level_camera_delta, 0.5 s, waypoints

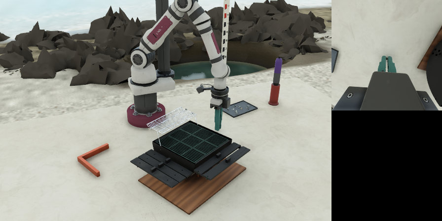R 192 738 1234, 0 100 0, -55 0 -83, 5. Camera 773, -1 47 88, 100 3 0

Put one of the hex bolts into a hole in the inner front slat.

R510450443500431500499
